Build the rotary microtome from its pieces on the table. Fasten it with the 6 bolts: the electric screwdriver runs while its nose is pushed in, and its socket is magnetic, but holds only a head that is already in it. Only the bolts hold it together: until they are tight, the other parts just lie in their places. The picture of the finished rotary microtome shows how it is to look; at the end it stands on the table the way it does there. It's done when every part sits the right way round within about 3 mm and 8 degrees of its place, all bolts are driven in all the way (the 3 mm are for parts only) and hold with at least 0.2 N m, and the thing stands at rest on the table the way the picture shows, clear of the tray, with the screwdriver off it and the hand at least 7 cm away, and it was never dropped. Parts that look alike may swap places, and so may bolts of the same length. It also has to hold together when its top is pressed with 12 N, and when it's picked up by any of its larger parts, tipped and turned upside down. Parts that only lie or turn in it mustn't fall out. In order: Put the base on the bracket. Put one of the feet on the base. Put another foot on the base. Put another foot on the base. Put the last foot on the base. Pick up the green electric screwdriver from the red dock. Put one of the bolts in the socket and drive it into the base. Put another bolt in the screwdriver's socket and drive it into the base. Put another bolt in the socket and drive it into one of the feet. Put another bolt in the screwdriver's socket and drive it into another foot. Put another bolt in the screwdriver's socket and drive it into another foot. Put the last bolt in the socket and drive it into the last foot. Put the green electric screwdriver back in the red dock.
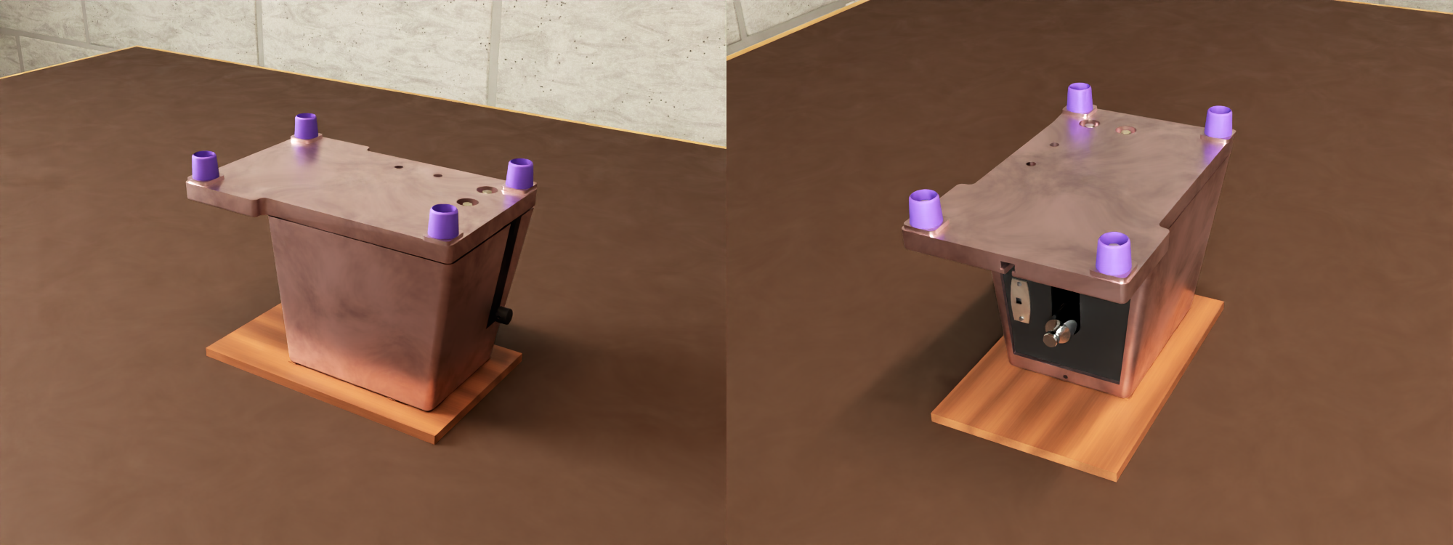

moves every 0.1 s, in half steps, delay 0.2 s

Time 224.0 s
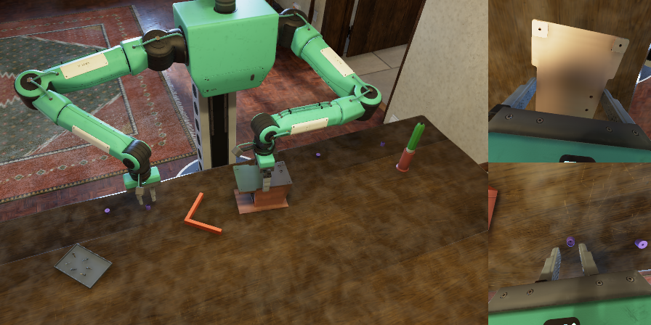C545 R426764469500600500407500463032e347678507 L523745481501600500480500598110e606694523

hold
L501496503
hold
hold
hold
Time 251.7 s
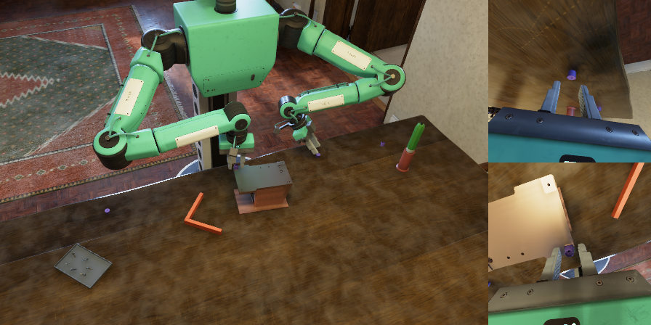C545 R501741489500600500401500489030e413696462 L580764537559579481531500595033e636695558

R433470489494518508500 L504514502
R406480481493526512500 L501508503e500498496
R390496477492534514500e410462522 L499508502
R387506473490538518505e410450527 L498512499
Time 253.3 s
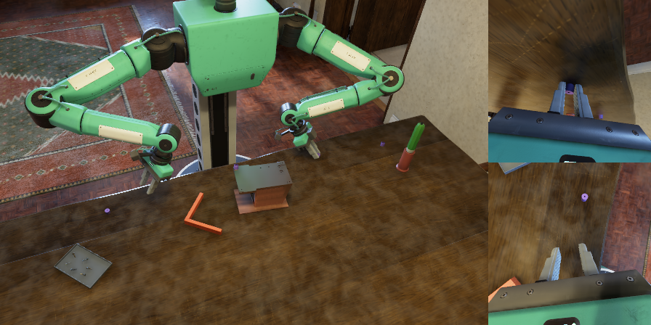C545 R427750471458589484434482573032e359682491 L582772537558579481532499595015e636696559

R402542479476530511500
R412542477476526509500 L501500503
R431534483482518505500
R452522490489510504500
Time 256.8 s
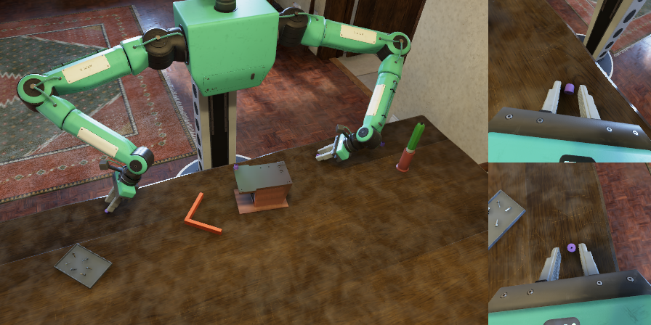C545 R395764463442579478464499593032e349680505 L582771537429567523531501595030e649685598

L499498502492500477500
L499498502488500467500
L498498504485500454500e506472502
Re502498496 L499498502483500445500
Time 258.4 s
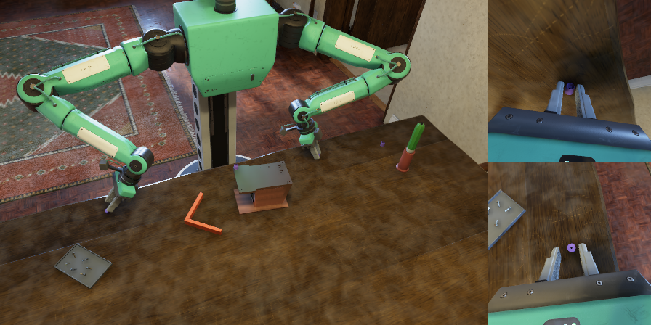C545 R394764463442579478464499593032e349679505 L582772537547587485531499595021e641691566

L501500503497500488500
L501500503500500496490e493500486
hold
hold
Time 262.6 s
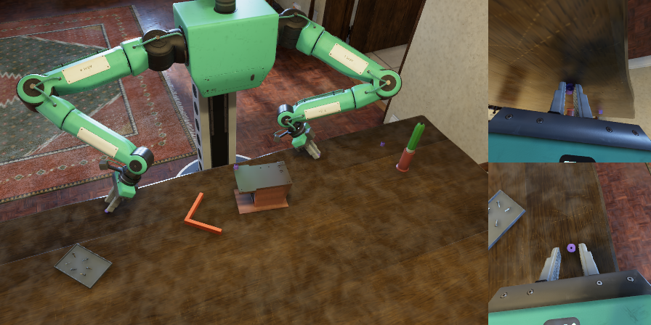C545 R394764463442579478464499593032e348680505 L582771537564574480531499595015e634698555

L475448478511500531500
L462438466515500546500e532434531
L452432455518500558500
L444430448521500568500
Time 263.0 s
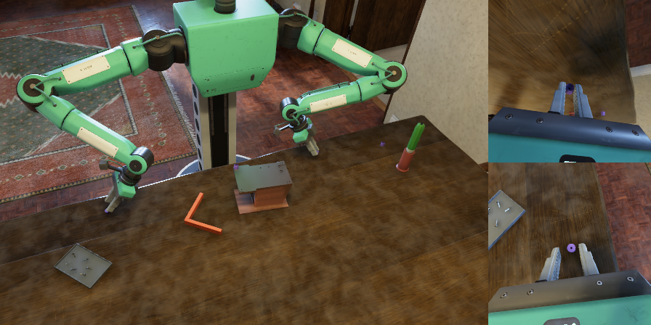C545 R394764463442579478464499593032e348679505 L579765534554582483532499595015e637692558

L441432444524500571500
L440434443523500573500
L440436442523500573500e509486519
Re502498496 L439440439523498573500
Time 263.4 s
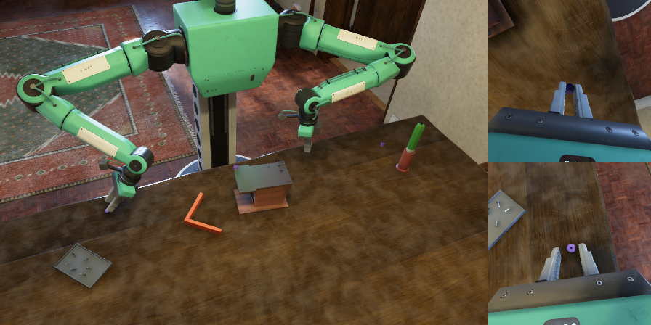C545 R394764463442579478464499593032e348680505 L566749522507600499532499595015e643680566

L438444436523498573500
L438452436523500573500
L441466440521500568500
L444482443518498558500
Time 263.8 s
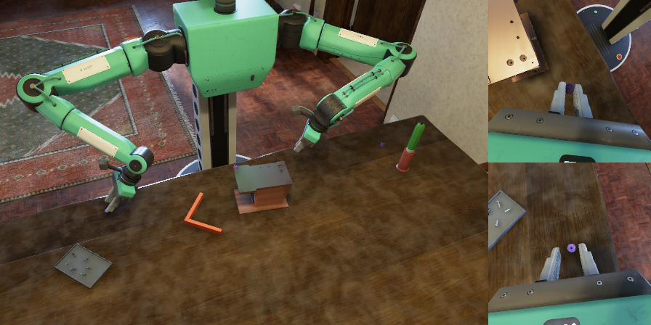C545 R394764463442579478464499593032e348679505 L554736509457589515532499595015e643680567

L452498455513498545500
L467512470508500527500
L482518486504500515500
L493516495
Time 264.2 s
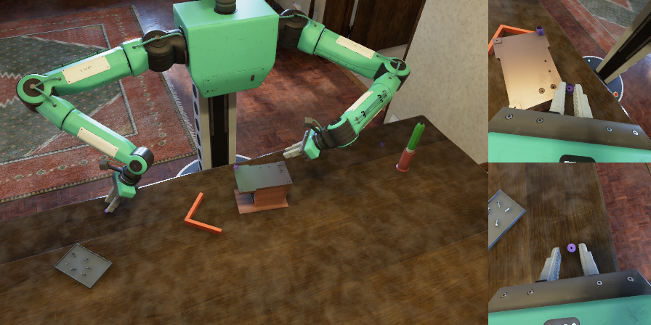C545 R394764463442579478464499593032e348679505 L544733499429566524532500595015e639691560

L500510500
hold
L501502503
hold
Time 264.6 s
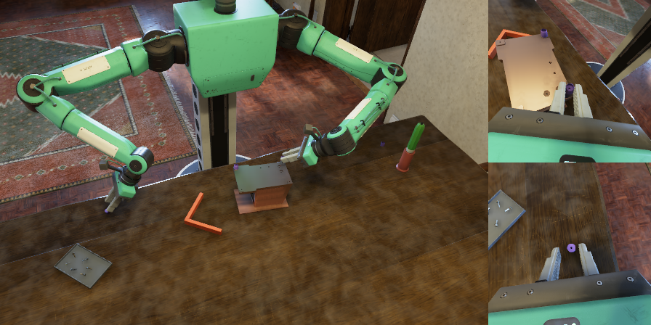C545 R394764463442579478464499593032e348679505 L542736496425561525532500595015e637695558

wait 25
L501500503
L499506502
L499512502
L499514502
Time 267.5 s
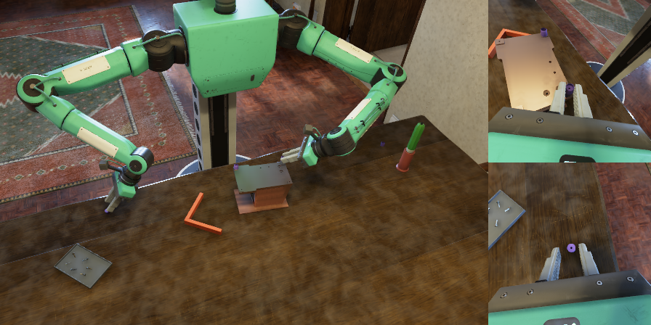C545 R394764463442579478464499593032e348679505 L542736497425561525532500595015e637695558

L501512503
hold
L501500503500500500516
hold
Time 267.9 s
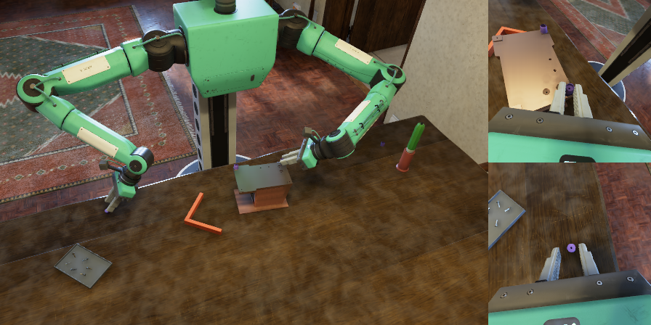C545 R394764463442579478464499593032e348679505 L541739496425561525532500595015e636696558

hold
hold
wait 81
R499502502 L504494502
R497506501498498499500 L506486501
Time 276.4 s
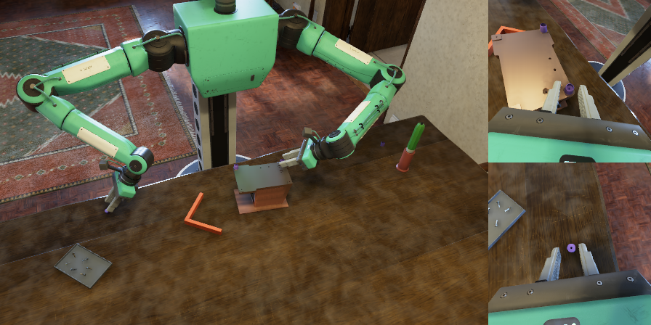C545 R394764463442579478464499593032e348679505 L542739497425561525532500595031e636696558

R495510502 L514474502498500499500
R493512501 L524466506499500497500
R495510502 L544466519498500495500
R497508501 L564474534496500489500e530464548
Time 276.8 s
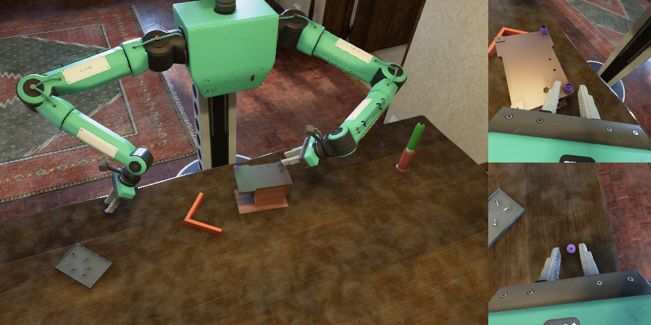C545 R394766463443579477463500593032e348680505 L544736496425562525532500595031e637695559

R499508502 L582486546494500484500
R501512503 L593498553493500482500
R501514503 L599508554493500480500
R501514503 L597514553494500478505
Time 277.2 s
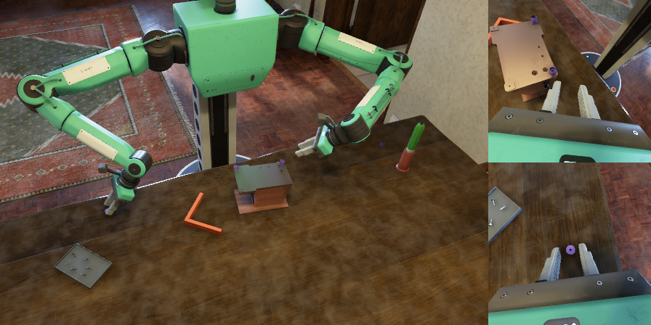C545 R393769463442579477463500593032e348680505 L557732503431569522532501595031e642688568

R501508503 L594516554494500478500e519472576
R499504502500500500479 L594518556492502477497
L593522558493502475500
R499498502 L592528559493500475500
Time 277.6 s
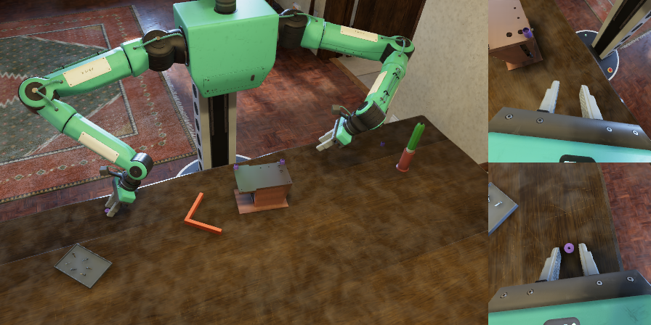C545 R393771463442579477463500593032e349681504 L575734513440578519531501595036e648683586

L593530558492500477500
L594528554492500477500
R500498500498500499495 L593528551492500477500
R500498500498500499504 L591532552492500477500
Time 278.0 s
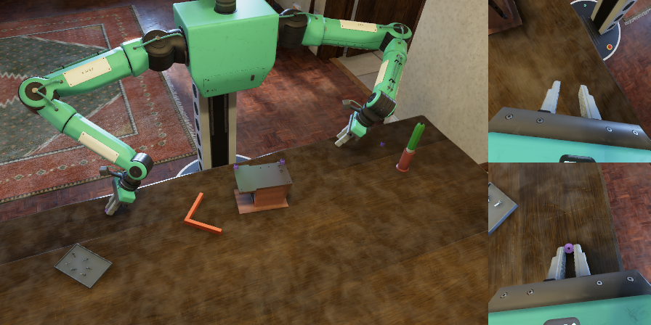C545 R393771463442579477463500593015e349681504 L597741526456589514532501595033e650679604

R499498502500500500500 L590534554493500475500
L589534556493500475500
L590536554493500475500
L589536551492500477500
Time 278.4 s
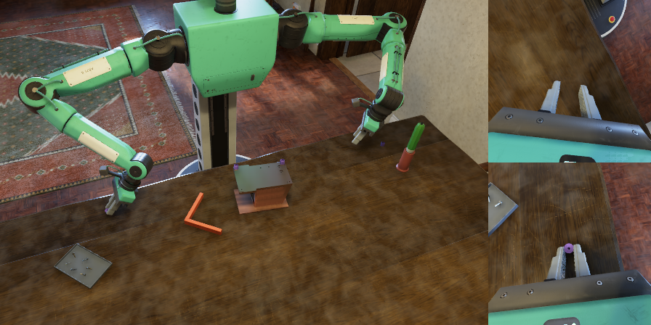C545 R393771463443579477463500593015e349681504 L614747535469595509532501595033e648676619

L587536551492500477500
L587538551492500477500
L585540550493500480500
L580540548495500482500
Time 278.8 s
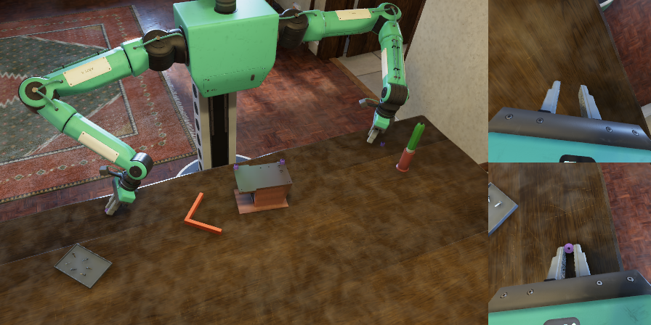C545 R393771463443579477463500593015e349681504 L632755546485599504532501595033e646673632

L562532538497500486500
L544522525498500490500
L523510512
hold
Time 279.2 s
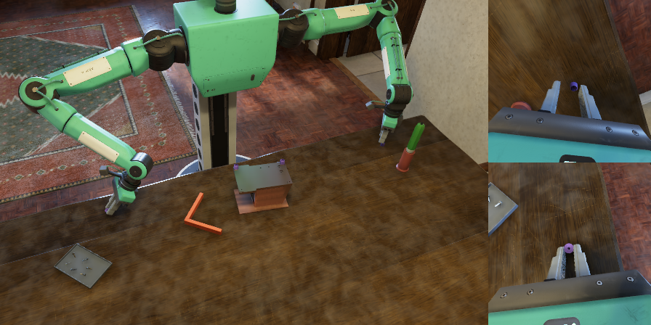C545 R393771463443579477463500593015e349681504 L648763555497600501532500595033e643670639

hold
hold
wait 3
R499498502502500494500
R497498501506500487500
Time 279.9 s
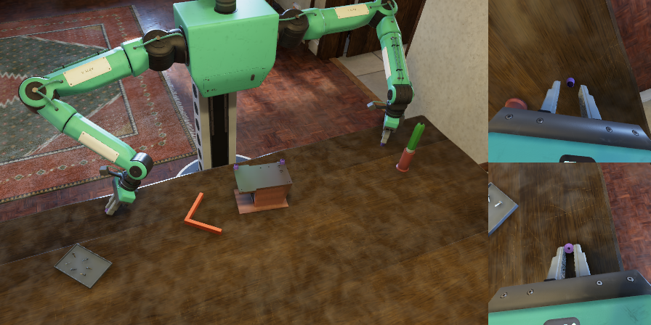C545 R393771463443579477463500593015e349681504 L651765556499600500532500595033e643669640

R497494501510500472500
R497492501516500459500
R497492501520500448500
R497494501523500442500
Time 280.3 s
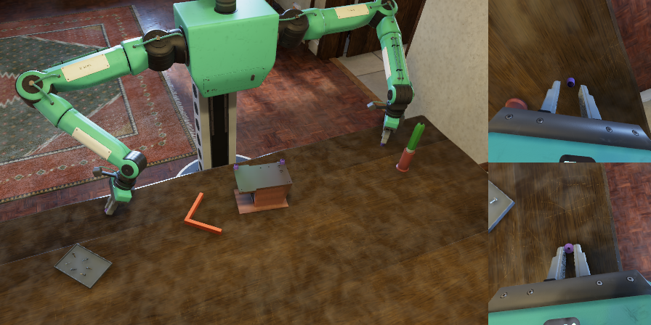C545 R393771463454587482463500593015e347678508 L651765556499600500532500595033e643669640

R499496502522500440500 L499498502
R499498502522500440500
R500498500522500440500
R500498500524500440500
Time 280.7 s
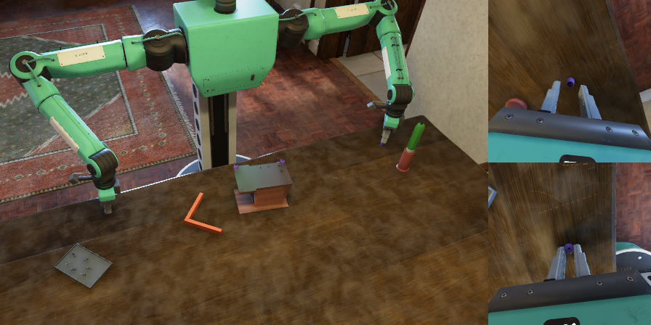C545 R393770463492600497463500593015e340671521 L651765556499600500532500595033e643669640

R499498502524500440500
R497498501524500440500
R500500500519500445500
R502500501517500451500
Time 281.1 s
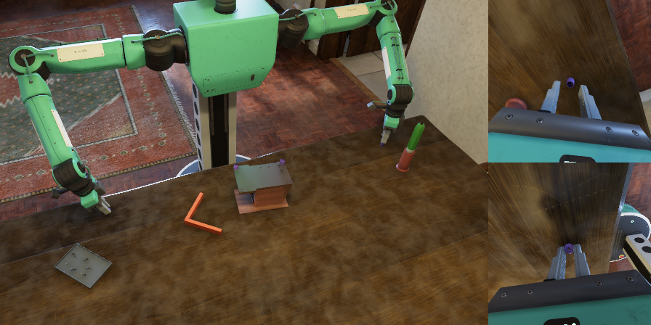C545 R392769463534593513463500593015e338668526 L651765556499600500532500595033e643669640

R502502501515500461500
R499502502511500470500
R499504502508500477500
R499504502507500483500
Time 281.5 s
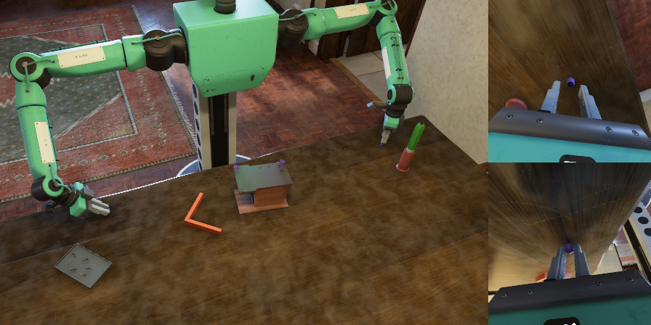C545 R392770463559577523464501593015e340671521 L651764556499600500532500595033e643669640

R500502500505500489500
R502502501502500494514
R502502501500500500506
hold
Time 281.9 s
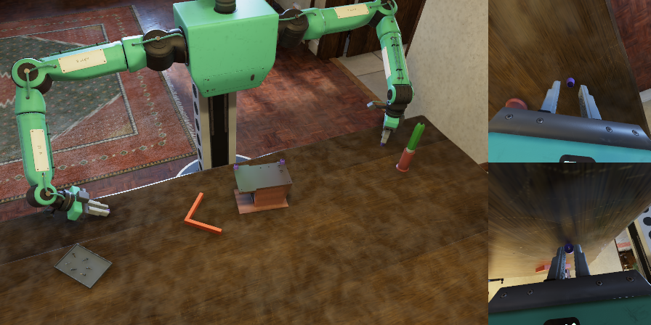C545 R392770463570567526464501593017e342673517 L651764556499600500532500595033e643669640

R499498502498500504500
R499498502497500507500
R500498504492500518500
R500498504487500531500
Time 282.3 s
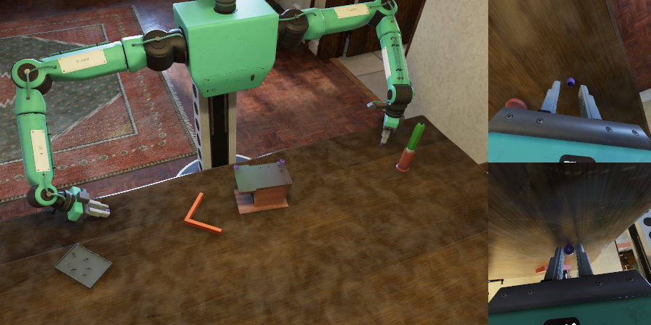C545 R392771463568568526464501593021e342673517 L651765556499600500532500595033e643669640

R500498504483500545500
R501496503479500554500
R500496500477500558500
R500498500477500558500
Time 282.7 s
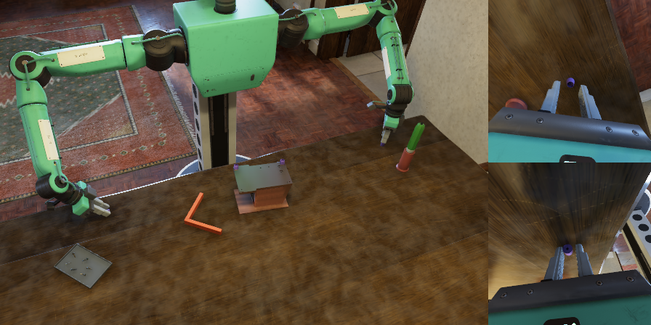C545 R392771463549585519463500593021e340670522 L651764556499600500532500595033e643669640

R500500500477500558500
R497500501476500560500
R498500499476500560500
R498500499476500560500
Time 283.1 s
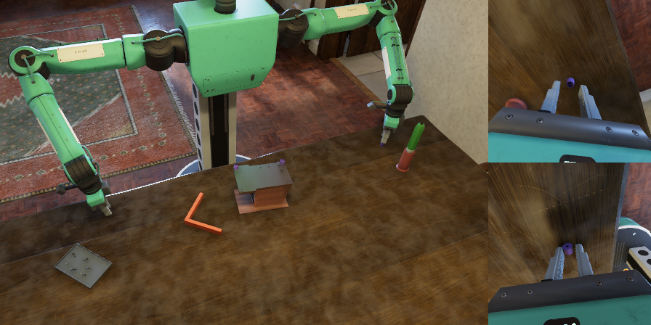C545 R393771463510599504463500593021e339668524 L651765556499600500532500595033e643669640

R498500499476500560500
R497500501476500560500e533540434
R499500502478500556500 Le500502500
R500500500480500550500e543544431
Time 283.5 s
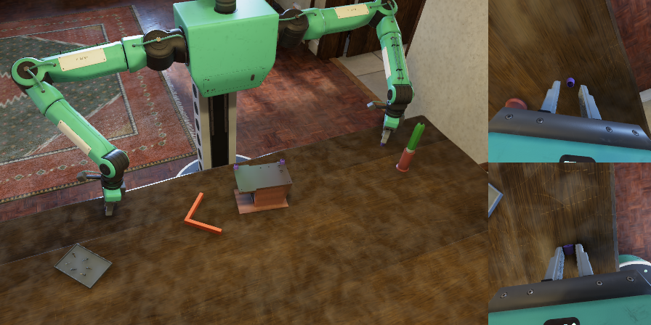C545 R393771463468594487463500593021e342673517 L651765556499600500532500595033e643669640

R500502500485500539500 Le499508502
R498498499489500526500e528520460
R497502503494500513500
R497498501498500506490
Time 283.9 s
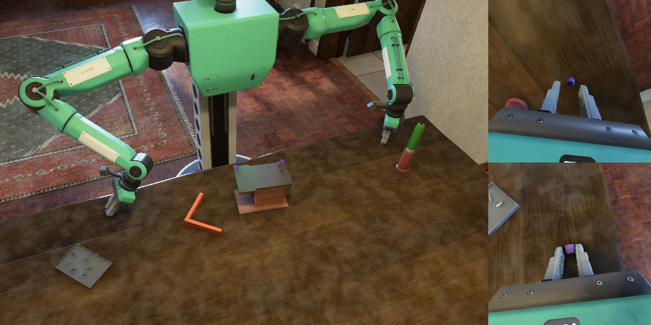C545 R393771463443578477463500593021e349681504 L651764556499600500532500595033e643669640

hold
hold
hold
R499500502500500500496
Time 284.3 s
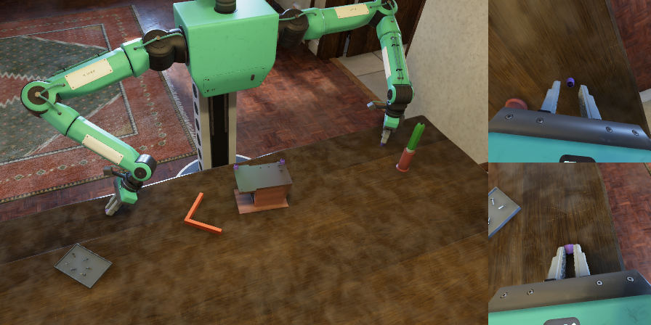C545 R393772463438574475463500593015e351683501 L651765556499600500532500595033e643669640

R499500502500500500505
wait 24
R499494502
R501486503501500498500
R517472501501500494500
R539460500501502487500
R563454501501502477500
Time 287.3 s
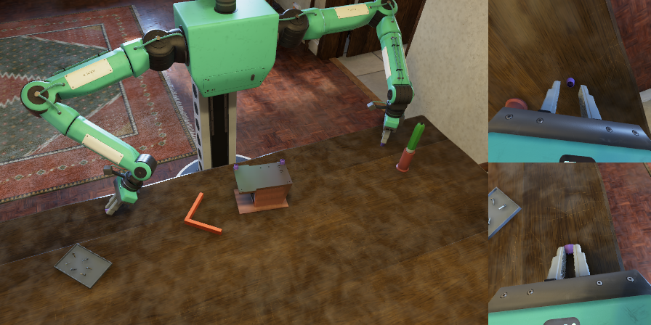C545 R393771463438574475463500593014e351683502 L651765556499600500532500595033e643669640

R579454504503502468500
R590454504504502460500
R595456502506502457500
R598456501505504454500
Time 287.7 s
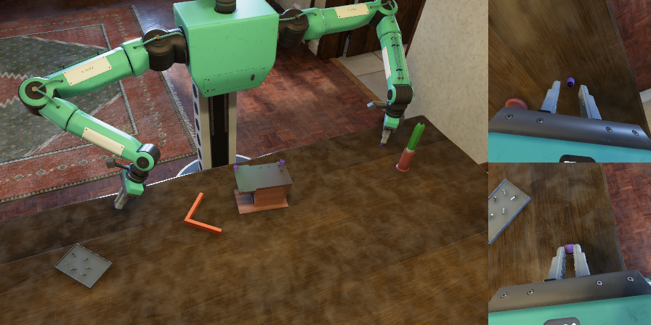C545 R405762463450583477464505593015e351680502 L651765556499600500532500595033e643669640

R600456502506504455500
R600458502506504455500
R600462502509504454500
R601462502509504454500
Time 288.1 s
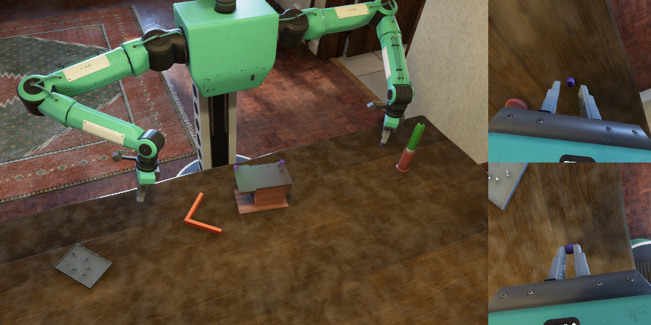C545 R423754463473594480468511594015e351679501 L651765556499600500532500595033e643669640

R601462502509504454500e512496481
R603462503511504455500
R604464501511504455500
R603466503513504455500
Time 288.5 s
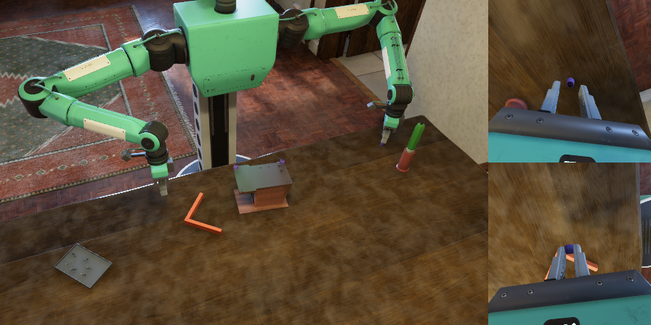C545 R446745464508599487476514596014e353678497 L651765556499600500532500595033e643669640

R601470502513504455500
R603472503513504455500
R606476502514504454500
R605480504515504454500
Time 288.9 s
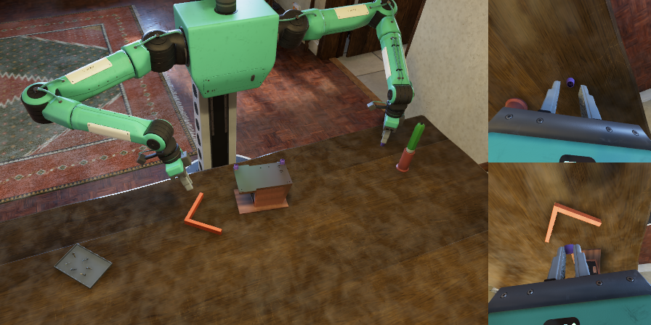C545 R468738464538593495483512598014e358680492 L651765556499600500532500595033e643670640

R604480501516504457500e538528468
R601488502515502461500
R594500504512502466500
R573512503508502475500
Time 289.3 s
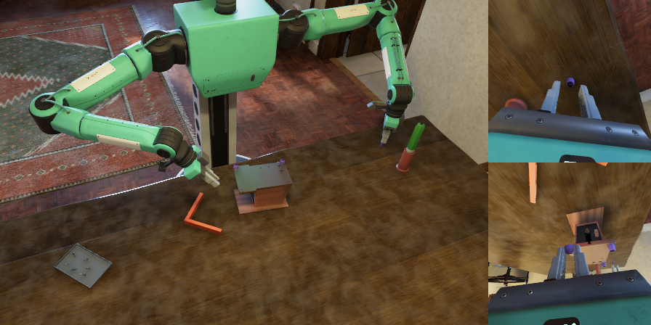C545 R490733465564577503488506599014e364686486 L651765556499600500532500595033e643669640

R550516500505500483500
R526516500502500490500
R508514501
R497510501
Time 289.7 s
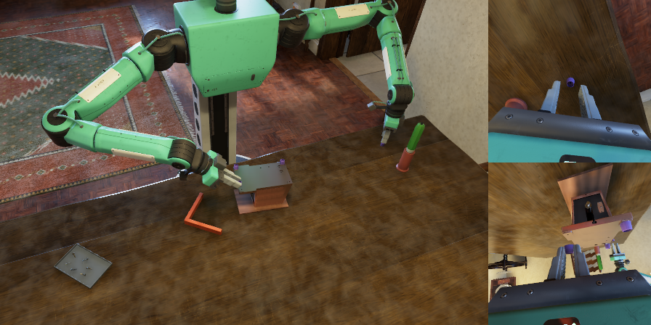C545 R505734465576564507489501599014e373693481 L651765556499600500532500595033e643669640

R497506501
hold
hold
hold
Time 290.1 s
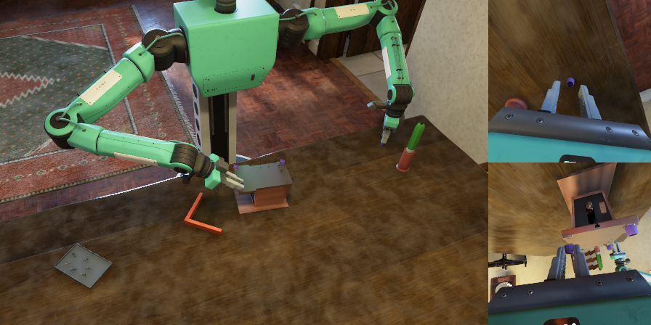C545 R507736465578562508489501599014e373695481 L651765556499600500532500595033e643669640

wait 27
R497502501
R497508503
R497512503
R497512503
R497508501
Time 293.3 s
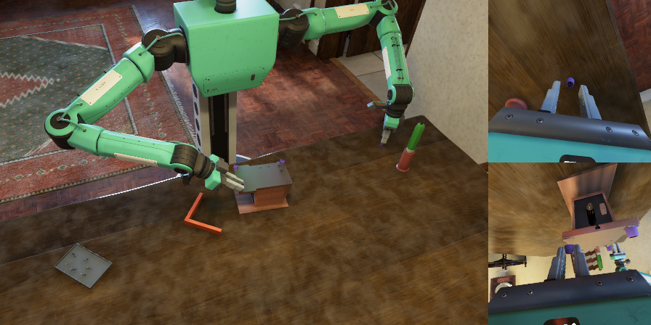C545 R507737465578562508489501599014e373695481 L651765556499600500532500595033e643669640

R499504502500500500516
hold
hold
hold
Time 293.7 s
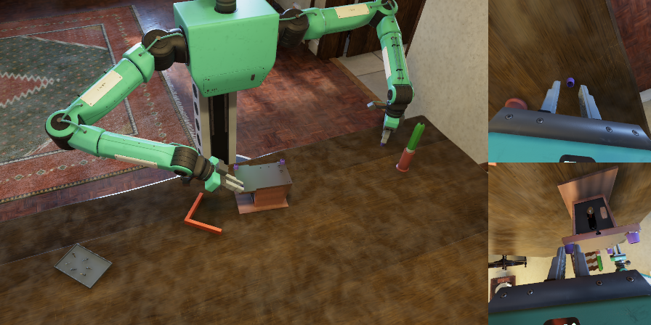C545 R507739465578562508489501599014e373696481 L651765556499600500532500595033e643669640

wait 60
R497494501 L499500502
R495488502 L499506502
R487476499 L501512503
R476466494499500502500 L504518502
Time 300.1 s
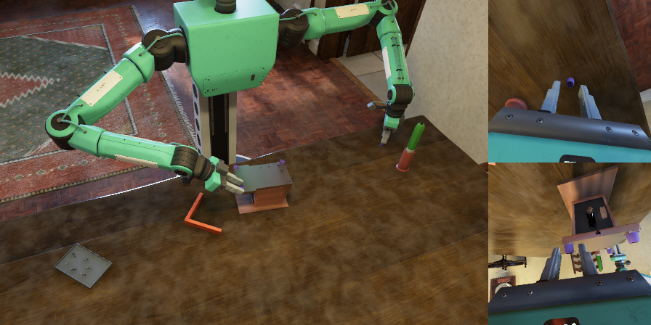C545 R507739465578562508489501599030e373696481 L651765557499600500532500595033e643669640

R457462484496496505500 L502518501
R435468474492494508500e462464523 L500518500
R416478464486490512500 L499516502
R403488458485488515500 L499516502
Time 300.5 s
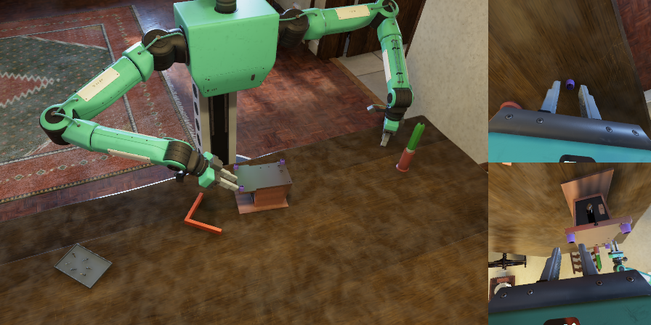C545 R501733463577564508488503599030e370692483 L652769556499600500532500595033e643670638

R397498456483484519500 L499512502
R396506457483482519500 L500508500501500498479
R399510456482482521500
R400512455482482521478
